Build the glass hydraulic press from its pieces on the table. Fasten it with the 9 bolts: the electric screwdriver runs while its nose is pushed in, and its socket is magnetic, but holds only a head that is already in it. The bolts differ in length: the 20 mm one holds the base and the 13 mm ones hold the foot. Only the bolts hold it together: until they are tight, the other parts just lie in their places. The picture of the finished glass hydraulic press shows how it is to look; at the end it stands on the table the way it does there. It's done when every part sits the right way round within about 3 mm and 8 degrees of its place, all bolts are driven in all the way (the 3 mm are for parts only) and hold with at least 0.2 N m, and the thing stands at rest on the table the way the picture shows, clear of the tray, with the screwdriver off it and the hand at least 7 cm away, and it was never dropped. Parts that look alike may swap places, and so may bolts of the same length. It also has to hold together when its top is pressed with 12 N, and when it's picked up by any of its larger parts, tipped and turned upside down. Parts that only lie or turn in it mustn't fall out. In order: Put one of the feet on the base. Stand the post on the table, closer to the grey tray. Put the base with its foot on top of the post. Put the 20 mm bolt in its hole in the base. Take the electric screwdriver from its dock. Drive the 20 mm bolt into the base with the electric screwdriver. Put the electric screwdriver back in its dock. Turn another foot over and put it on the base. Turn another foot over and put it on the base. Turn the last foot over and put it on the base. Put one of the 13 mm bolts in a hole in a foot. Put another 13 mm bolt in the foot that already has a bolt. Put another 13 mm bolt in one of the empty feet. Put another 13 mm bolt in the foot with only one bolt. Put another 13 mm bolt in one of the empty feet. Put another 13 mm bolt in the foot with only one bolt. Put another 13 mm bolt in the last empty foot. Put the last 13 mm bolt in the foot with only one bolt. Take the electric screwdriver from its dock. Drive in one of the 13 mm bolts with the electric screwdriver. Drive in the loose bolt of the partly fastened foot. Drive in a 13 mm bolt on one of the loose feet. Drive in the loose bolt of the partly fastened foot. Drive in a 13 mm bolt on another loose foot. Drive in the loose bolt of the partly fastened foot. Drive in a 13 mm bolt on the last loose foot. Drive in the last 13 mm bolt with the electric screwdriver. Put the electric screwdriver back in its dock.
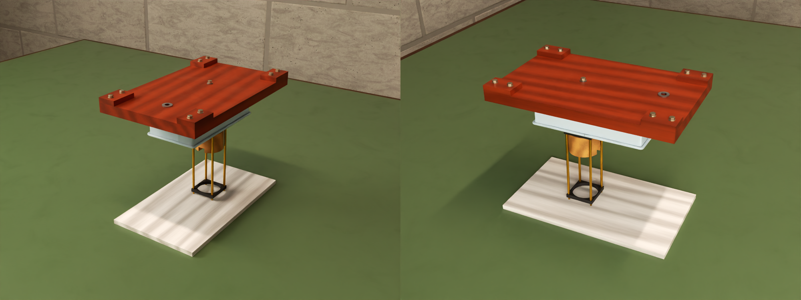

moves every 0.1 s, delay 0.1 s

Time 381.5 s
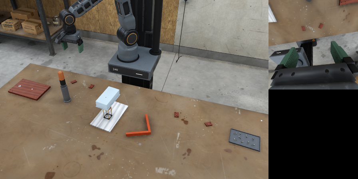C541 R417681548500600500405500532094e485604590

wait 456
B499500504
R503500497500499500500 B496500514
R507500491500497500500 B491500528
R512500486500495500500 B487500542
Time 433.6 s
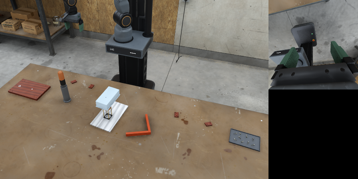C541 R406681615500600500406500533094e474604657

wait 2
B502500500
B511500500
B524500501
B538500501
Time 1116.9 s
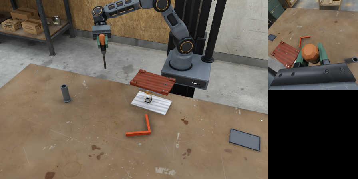C541 R463656514510548413401501489029e542616568

R449499493500519500500
R449500493500520500500
R450502493500520501500
R452503494500519501500
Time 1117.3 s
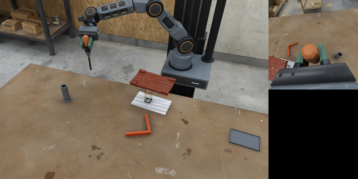C541 R442656511486549414401501516029e533622566

R454504495500519500500
R457505496500519500500
R460507496500519501500
R462510497500518501500
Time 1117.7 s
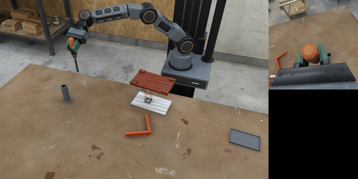C541 R423658509464549421409501542029e525631563

R465512498500517500500
R468514499500516500500
R472516499500515501500
R476520499500514501500
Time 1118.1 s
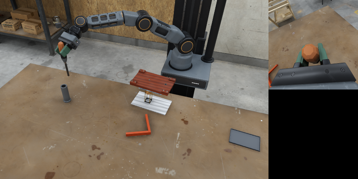C541 R408664508446549431422501562029e518641560

R480524500500512501500
R484526501500510501500
R488528501500507501500
R495531500
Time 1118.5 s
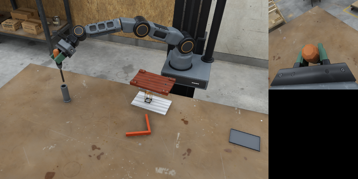C541 R400674508435548441433500574029e515648557

R499536500500501500500
R501538501
R501539501
R501535500
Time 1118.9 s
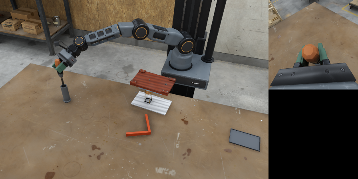C541 R399690508434548442434500575029e513652557

R501530500
R501524500
R501516500
R501508500
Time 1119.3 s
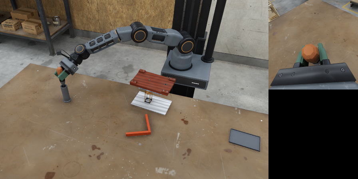C541 R399702508434548442434500575029e512656556

hold
hold
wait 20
R500500500
R500504499
